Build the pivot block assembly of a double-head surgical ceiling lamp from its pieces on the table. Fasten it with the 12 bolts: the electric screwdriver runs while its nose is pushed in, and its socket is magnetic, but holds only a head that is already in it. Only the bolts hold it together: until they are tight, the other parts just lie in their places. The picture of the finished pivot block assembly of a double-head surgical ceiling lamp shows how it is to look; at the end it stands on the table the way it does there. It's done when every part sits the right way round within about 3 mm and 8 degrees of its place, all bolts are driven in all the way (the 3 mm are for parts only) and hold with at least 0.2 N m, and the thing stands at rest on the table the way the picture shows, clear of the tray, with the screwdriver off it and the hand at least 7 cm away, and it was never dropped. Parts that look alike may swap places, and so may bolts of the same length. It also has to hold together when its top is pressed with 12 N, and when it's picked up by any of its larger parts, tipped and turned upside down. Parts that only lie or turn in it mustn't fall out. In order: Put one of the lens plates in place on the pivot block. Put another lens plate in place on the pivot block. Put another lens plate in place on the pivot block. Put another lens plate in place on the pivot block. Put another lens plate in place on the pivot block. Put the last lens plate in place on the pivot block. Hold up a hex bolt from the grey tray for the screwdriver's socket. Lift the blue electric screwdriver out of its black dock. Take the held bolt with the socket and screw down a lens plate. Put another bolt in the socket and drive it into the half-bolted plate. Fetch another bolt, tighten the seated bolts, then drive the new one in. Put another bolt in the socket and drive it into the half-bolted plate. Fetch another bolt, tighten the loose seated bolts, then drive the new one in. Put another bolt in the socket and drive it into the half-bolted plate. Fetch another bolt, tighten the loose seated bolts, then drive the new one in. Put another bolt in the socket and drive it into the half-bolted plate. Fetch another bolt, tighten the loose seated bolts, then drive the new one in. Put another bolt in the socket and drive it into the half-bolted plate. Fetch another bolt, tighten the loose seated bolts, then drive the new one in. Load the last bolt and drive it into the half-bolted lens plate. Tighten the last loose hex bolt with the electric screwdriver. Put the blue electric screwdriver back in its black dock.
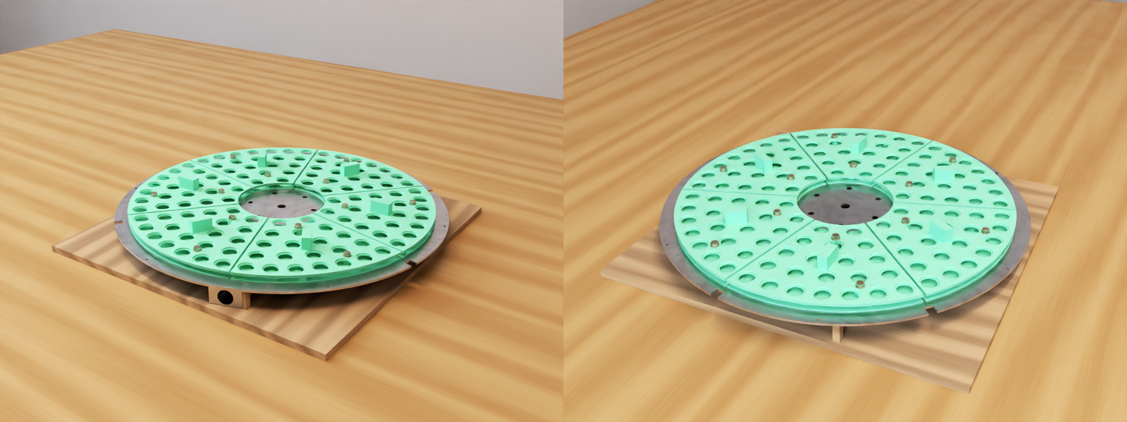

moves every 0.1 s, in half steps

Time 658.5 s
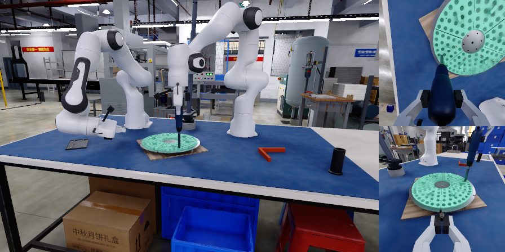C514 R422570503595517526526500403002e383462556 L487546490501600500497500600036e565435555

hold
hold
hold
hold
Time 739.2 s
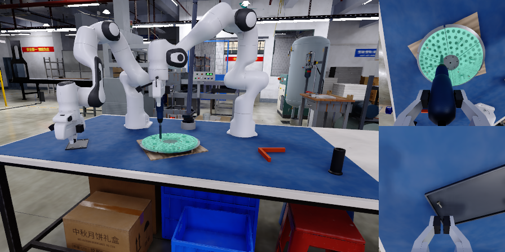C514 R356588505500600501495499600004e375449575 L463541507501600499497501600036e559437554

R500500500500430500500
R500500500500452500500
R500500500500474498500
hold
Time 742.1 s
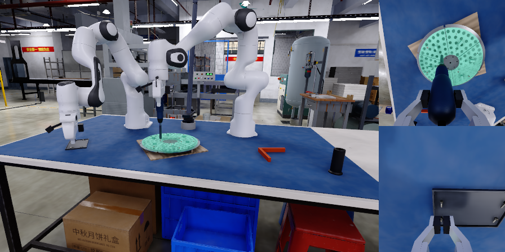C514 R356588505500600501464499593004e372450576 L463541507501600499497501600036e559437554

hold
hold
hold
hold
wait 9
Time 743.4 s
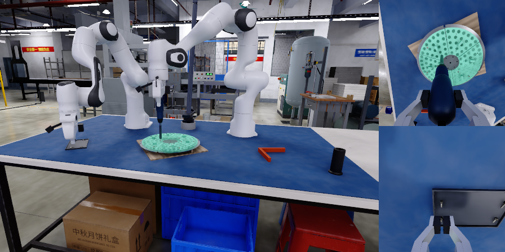C514 R356588505500600501464499593004e372450576 L463541507501600499497501600036e559437554

hold
hold
hold
hold
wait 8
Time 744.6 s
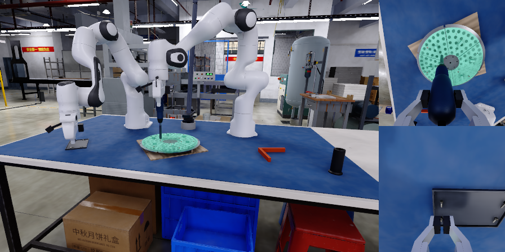C514 R356588505500600501464499593004e372450576 L463541507501600499497501600036e559437554

hold
hold
hold
hold
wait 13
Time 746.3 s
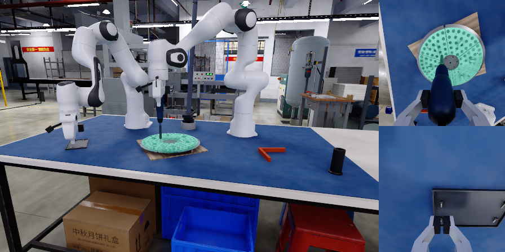C514 R356588505500600501464499593004e372450576 L463541507501600499497501600036e559437554

R500502500
R500510500 L500502500
R500520500 L500506500
R500524500 L500508498
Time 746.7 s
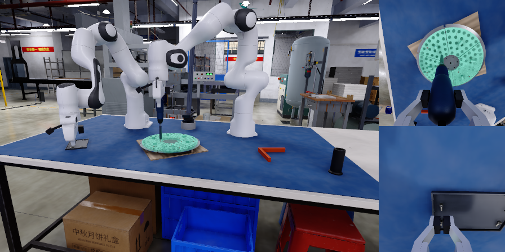C514 R356590505500600501464499593004e371451575 L463541507501600499497501600036e559437554

R500522500 L498506499
R500516500 L498504500
R500510500 L500504500
R500506500 L500504500
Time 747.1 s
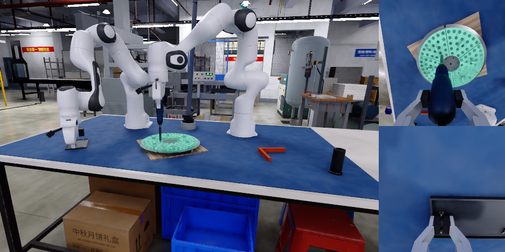C514 R356594505500600501464499593004e370453573 L463543507501600499497501600036e559437553

R500504500
L500502500
hold
hold
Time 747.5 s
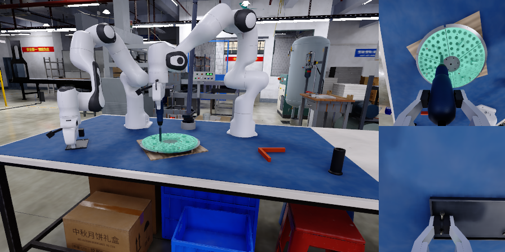C514 R356594504500600501464499593004e370454573 L463544507501600500497500600036e559438552

L500498500
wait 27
L500500500
hold
R500502500 L500502500
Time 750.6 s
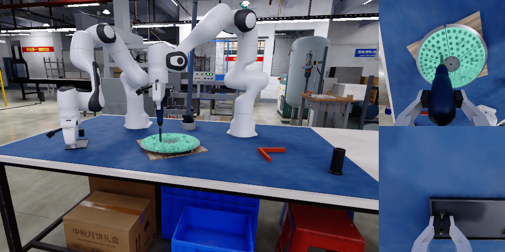C514 R356594504500600501464499593004e370454573 L463544507501600499497501600036e559438552

R498502499
L500502502
R496500499 L500502502
L500502500
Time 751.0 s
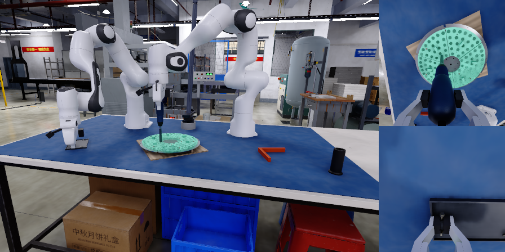C514 R355594504500600501464499593004e369454573 L463545507501600499497501600036e558438552

L500502500
hold
hold
R500500500500500500495
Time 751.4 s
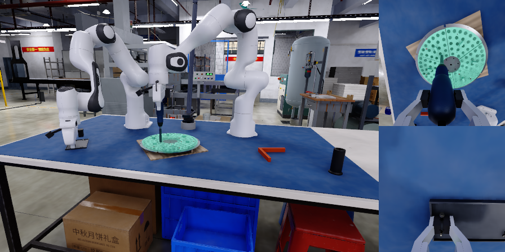C514 R355594504500600501464499593004e369454573 L463545507501600499497501600036e558438552

hold
hold
hold
hold
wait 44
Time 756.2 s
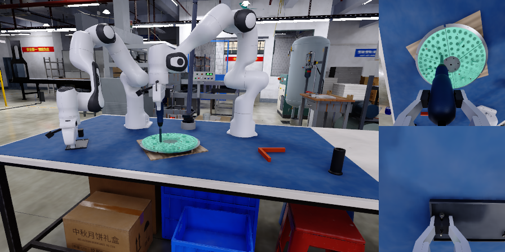C514 R355594504500600501464499593002e369454573 L463545507501600499497501600036e558438552

R500492500 L500502500
R500480500 L500504500
R500472498 L500506500
R500472500
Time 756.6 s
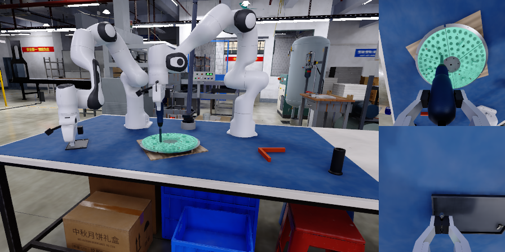C514 R355591504500600500464500593002e370452575 L463545507501600499497501600036e558438552

R500478500502508500500 L500506500
R500488500500524500500 L500508502
R502498500500546500500
R500500500500570500500
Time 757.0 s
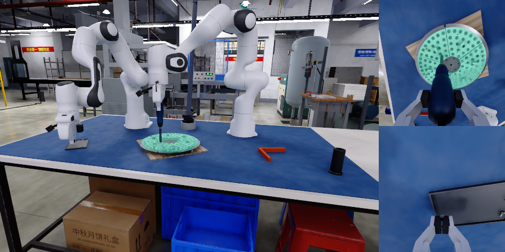C514 R355588504501600501490500599002e373450576 L463546507501600499497501600036e558438551

R500500500500582500500 L502506500
R500500500500584500500
R500500500502584501500 L500508500
R500500500502584501500
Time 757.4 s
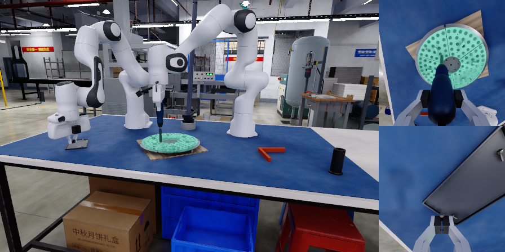C514 R355588504501600501552499585002e377449573 L463546507501600499497501600036e558438551

R502500500500584502500e530498487
R500500500500586502500
R500500500500586500500
R500500500500586500500 L502508500
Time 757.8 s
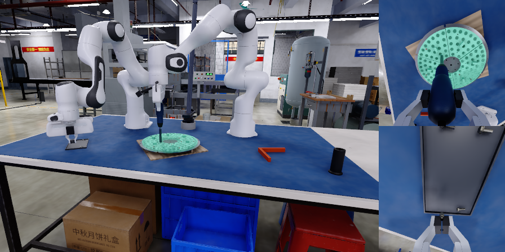C514 R355588504501600500594499535002e382449571 L463546507501600499497501600036e558438551

R502500500502586501500
R502500500502584501500
R500500500500574500500
R500500500500556500500
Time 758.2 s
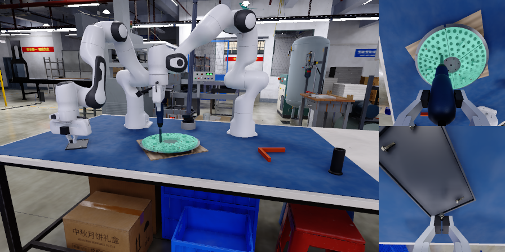C514 R355588504501600499597499476002e387449569 L463546507501600499497501600036e558438551

R504498501504534501500
R513494501508518498500
R523486501513512495500 L500508502
R537478499521514493500
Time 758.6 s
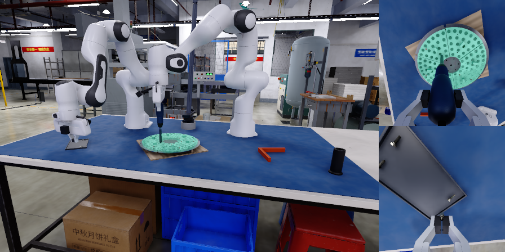C514 R358587505503600505593499462002e390448569 L463546507501600499497501600036e558438551

R546472501526518490500
R549474500530520487500
R549480500529522485500
R551488500529522483500 L502508500
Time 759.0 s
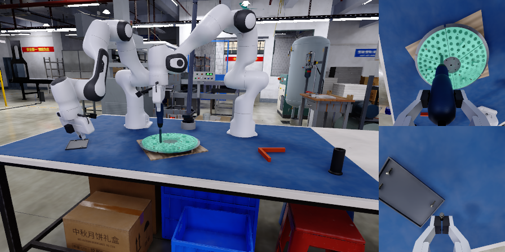C514 R369581504516596525584500446002e393447569 L463546507501600499497501600036e558438551

R551490500528522481500
R551490500528522481500
R551488500526522479500
R551490500523522478500
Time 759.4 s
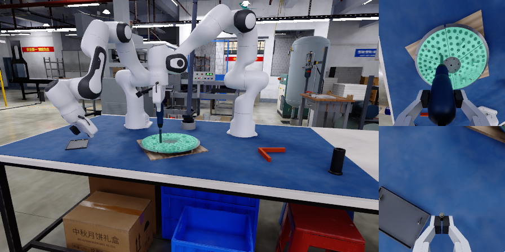C514 R380579504534586538574500433002e393450565 L463547507501600499497501600036e558438551

R549490500523522476500
R549490498523522476500 L500508500
R549488496523524476500
R551490498521524474500
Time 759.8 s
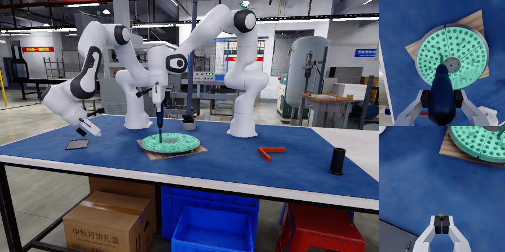C514 R391576504554572543562501421002e391454562 L463547507501600499497501600036e558438551

R551490498518524473500
R550490496518524471500
R549490496518522471500
R549488496516522471500
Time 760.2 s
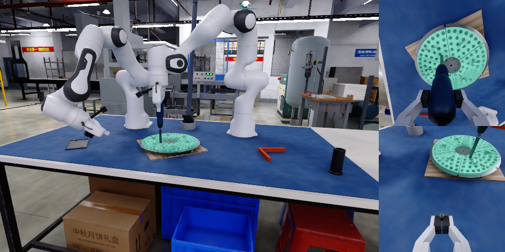C514 R402574503574554541548501412002e388457559 L463547507501600499497501600036e558438551

R549488496513524470500
R551488498513524470500
R549490498513524470500
R547490497509522471500
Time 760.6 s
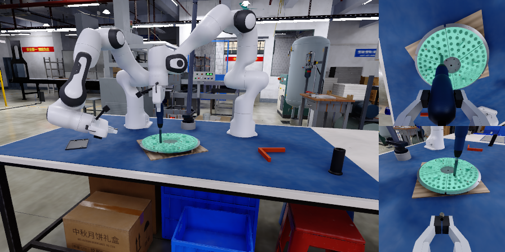C514 R413572502589533531532501405002e385460557 L463547507501600499497501600036e558438551

R543492500508516473500 L500506502
R540492505507508478500
R533496508504504485500
R522496507502502489500
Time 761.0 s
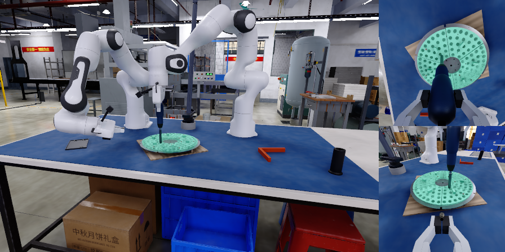C514 R421570503595519526527500404002e383462556 L463547507501600499497501600036e558438551

R511498503
R504500501501500498500
hold
hold
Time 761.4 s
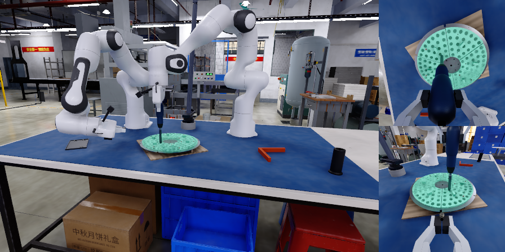C514 R422570503595517526527500404002e383463556 L463547507501600499497501600036e558438551

R500500500500502500500
hold
hold
hold
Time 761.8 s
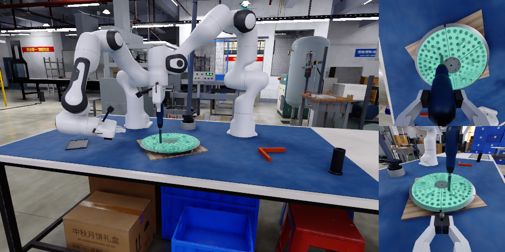C514 R422570503595517526526501403002e383463556 L463547507501600499497501600036e558438551

hold
hold
hold
hold
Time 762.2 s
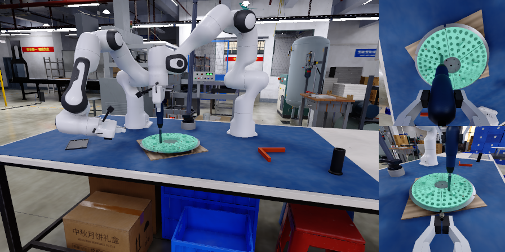C514 R422570503595517526526501403002e383463556 L463547507501600499497501600036e558438551

L502504500
L502496500
L502488500
L500480502
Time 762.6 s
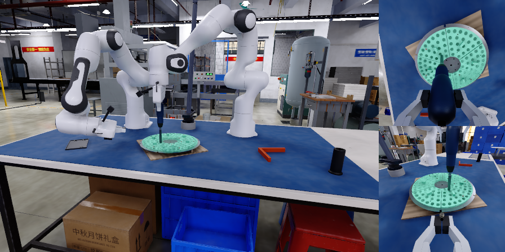C514 R422570503595517526526501403002e383463556 L463546507500600499497501600036e558438551

L496470493
L490476476
L485488456
L479496447e491520453
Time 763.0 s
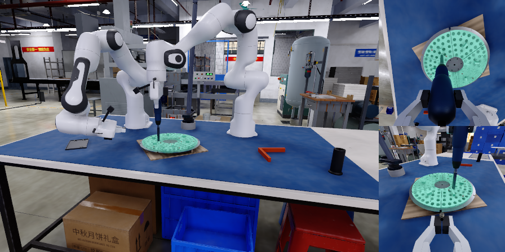C514 R422570503595517526526501403002e383463556 L460542501501600500497500600036e558439550

L478498450
L481500457
L486500468
L494506483
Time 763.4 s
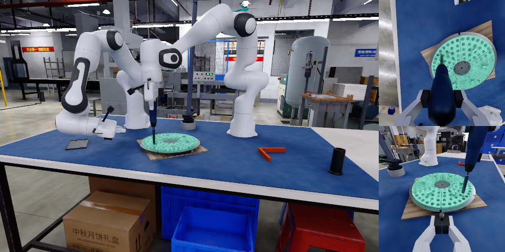C514 R422570503595517526526501403002e383463556 L457542493501600500497500600036e556443542

L497508495
hold
hold
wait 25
L500500500
